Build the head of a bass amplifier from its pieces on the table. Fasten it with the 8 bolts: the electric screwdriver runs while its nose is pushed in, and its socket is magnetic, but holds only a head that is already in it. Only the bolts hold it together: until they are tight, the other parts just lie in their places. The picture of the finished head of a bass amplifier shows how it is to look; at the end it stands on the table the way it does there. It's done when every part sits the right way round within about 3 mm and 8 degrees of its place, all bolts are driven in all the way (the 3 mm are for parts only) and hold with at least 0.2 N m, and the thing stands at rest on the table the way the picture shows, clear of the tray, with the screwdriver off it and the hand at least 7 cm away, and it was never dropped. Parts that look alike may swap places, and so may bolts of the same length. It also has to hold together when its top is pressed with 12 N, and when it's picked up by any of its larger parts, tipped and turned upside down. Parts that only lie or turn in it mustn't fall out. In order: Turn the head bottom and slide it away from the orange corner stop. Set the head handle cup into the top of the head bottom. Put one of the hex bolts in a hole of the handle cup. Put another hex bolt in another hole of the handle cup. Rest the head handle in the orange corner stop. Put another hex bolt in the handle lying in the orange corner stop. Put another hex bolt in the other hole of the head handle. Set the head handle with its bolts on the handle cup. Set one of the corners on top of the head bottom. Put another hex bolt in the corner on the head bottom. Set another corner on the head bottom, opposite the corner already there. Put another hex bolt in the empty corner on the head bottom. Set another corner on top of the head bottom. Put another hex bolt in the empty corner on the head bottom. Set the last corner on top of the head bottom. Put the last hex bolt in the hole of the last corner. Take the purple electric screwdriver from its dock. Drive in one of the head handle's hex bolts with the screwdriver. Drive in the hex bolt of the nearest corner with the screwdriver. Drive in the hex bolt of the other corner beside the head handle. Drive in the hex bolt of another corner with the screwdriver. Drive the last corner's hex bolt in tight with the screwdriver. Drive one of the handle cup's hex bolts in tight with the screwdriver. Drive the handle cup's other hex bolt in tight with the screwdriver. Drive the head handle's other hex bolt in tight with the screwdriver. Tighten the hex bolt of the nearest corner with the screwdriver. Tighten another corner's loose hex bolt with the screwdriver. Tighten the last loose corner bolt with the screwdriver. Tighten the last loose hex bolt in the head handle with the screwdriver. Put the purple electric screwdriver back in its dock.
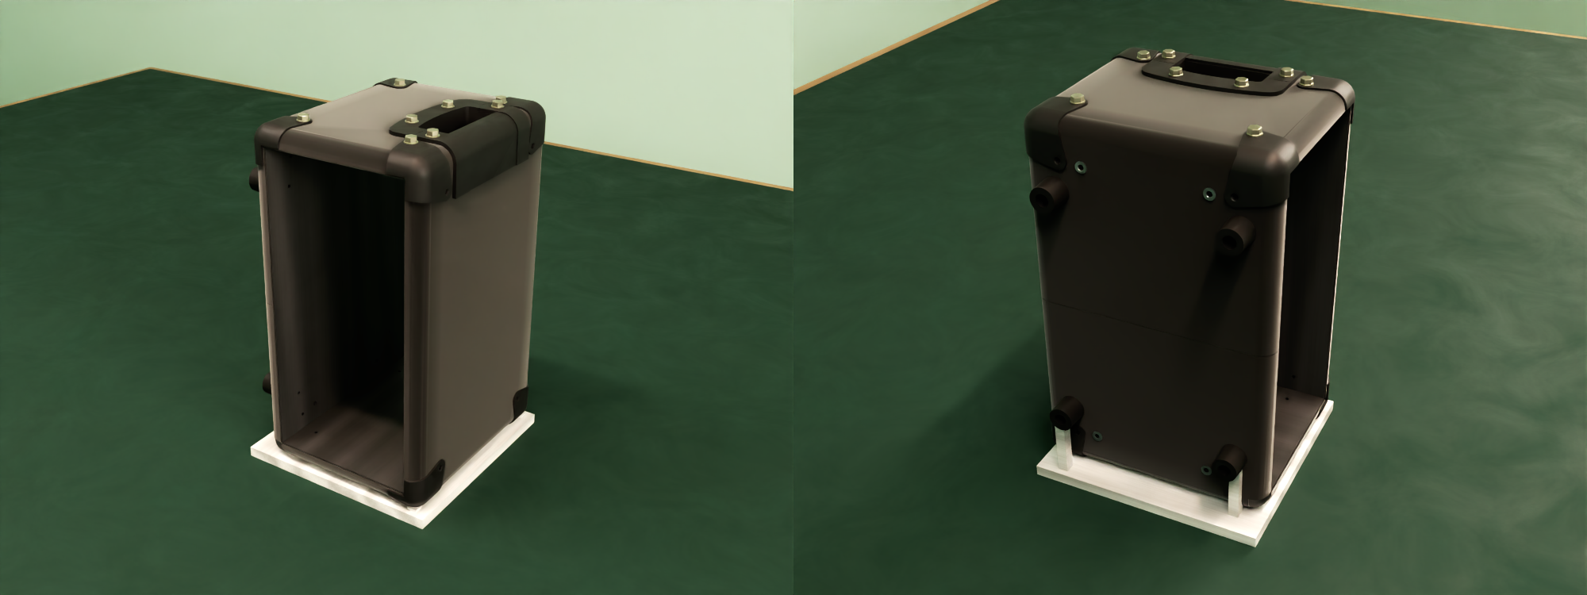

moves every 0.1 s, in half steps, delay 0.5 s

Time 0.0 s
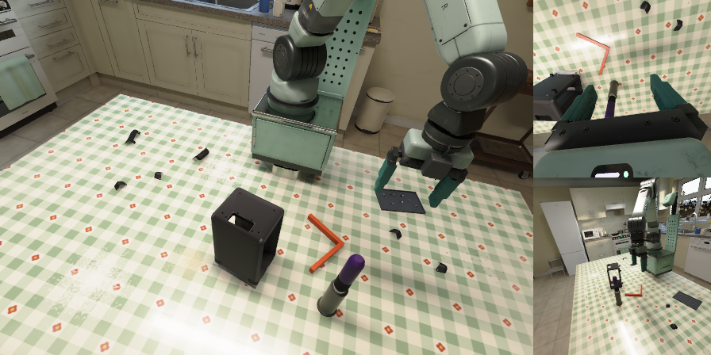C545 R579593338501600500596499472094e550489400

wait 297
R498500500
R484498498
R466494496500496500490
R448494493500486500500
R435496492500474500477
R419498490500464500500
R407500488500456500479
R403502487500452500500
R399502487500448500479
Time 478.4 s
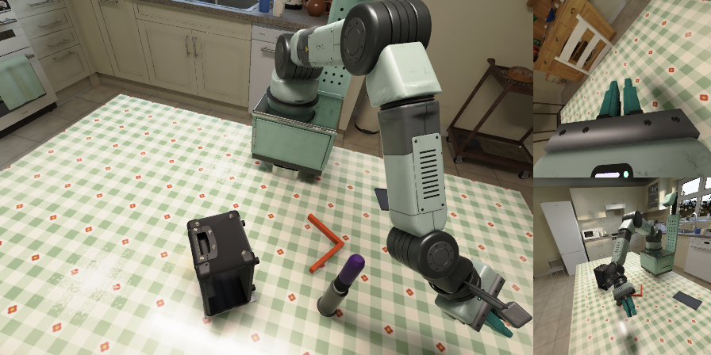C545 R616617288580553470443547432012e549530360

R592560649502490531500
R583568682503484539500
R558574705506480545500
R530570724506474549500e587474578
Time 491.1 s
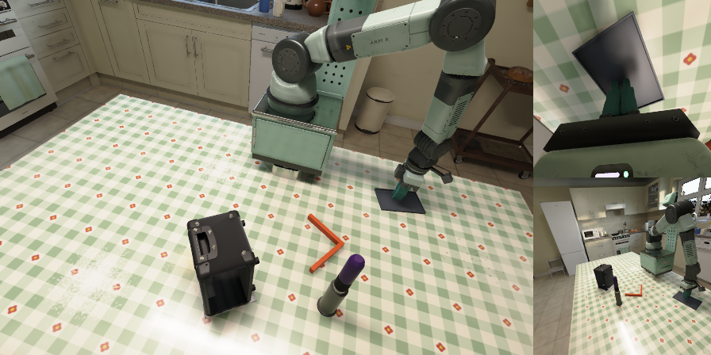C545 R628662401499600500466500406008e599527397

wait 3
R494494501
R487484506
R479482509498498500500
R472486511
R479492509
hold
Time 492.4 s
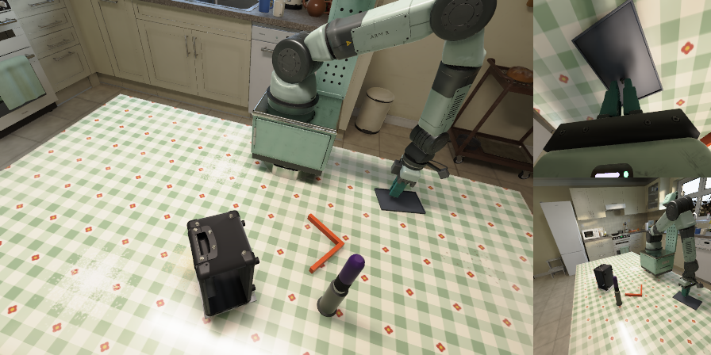C545 R624659402500600499466499406011e598522400

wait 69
R504502499
R519508492
R534514486
R532514486
R517508494
R506502499
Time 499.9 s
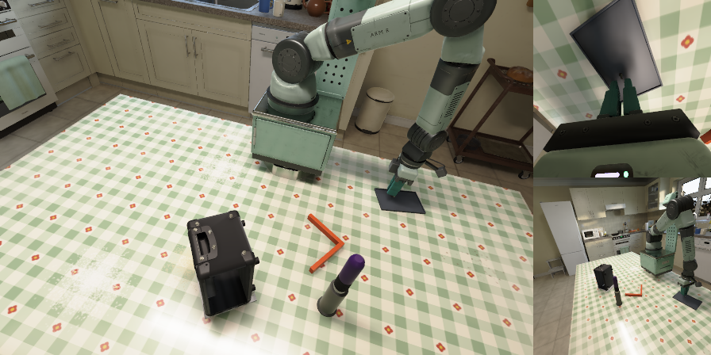C545 R622658403500600499466499406011e598522401

hold
hold
hold
hold
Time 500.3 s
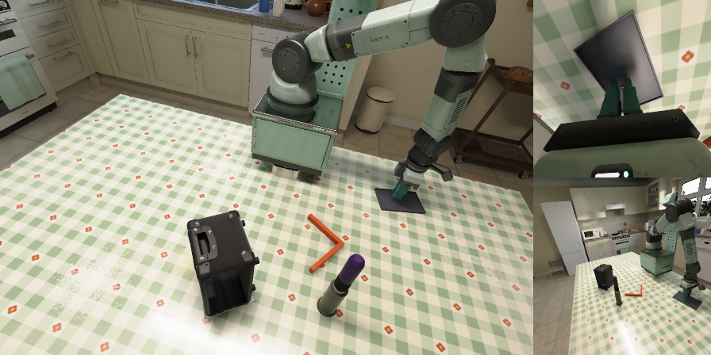C545 R628660401499600499466499406011e599526398

R500502500
R500506500
R500508500
R500506500
R500506500
R500506500
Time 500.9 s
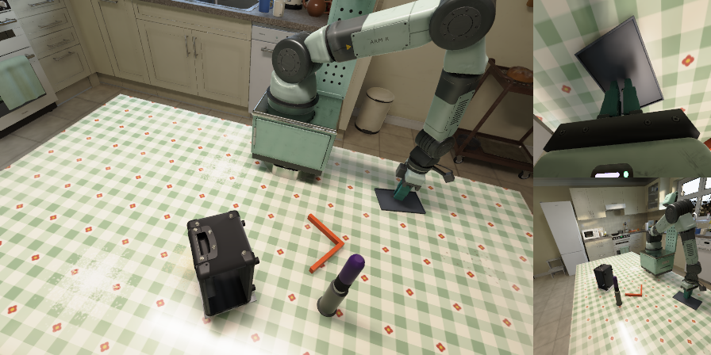C545 R629661401500600499466499406011e599526397

R500504500
R500504498
R500504498502500500489
R500500500500500500500
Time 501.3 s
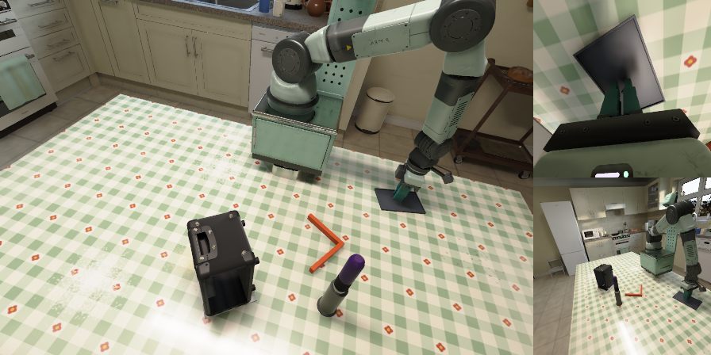C545 R629662401500600499466499406011e600527397

hold
hold
hold
hold
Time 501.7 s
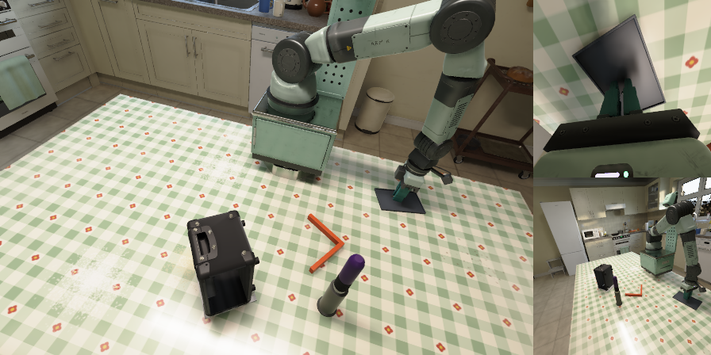C545 R629663401500600499466499406011e600528397

hold
hold
hold
hold
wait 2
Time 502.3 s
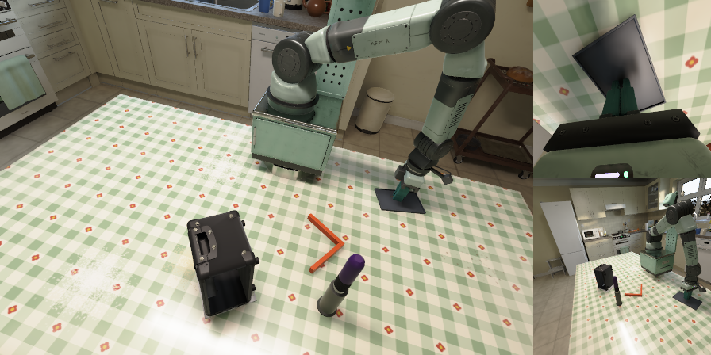C545 R629663401500600499466499406006e600528397

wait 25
R500492498
R501474496500498498500
R501458494499490492500
R499452490498480484500
R496450483495472477500
R493446475494462471500
R491444473494454467500
R488442466496450467500e469452522
R485438462494448467500e454458496
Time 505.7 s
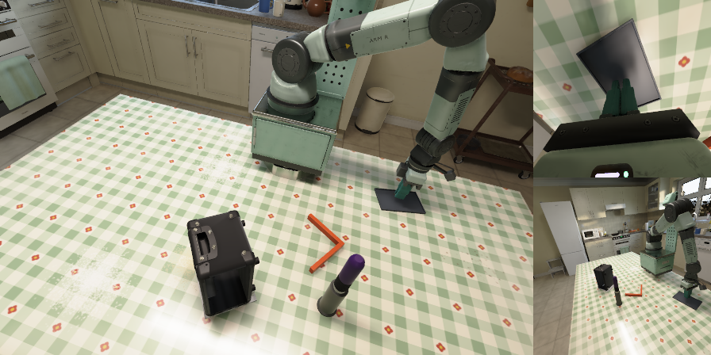C545 R629658400502600499469500405006e597523397

R481442463494446469500
R477442461494444471500
R473444458493442473500
R467444455493442475500
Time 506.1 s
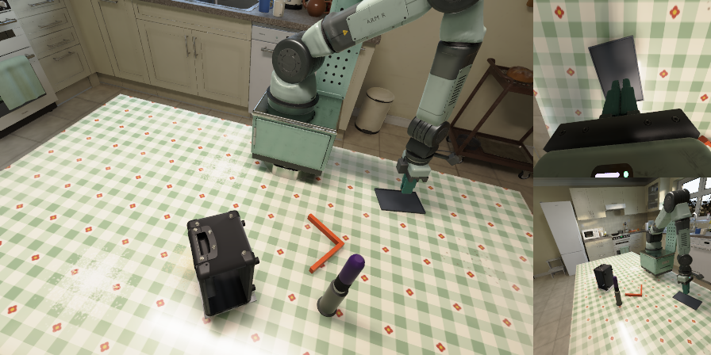C545 R627647395523597498495499400006e592511404

R465446457495442479500
R464444453494440481500e466492482
R464446451496438485500
R462448449496438487500
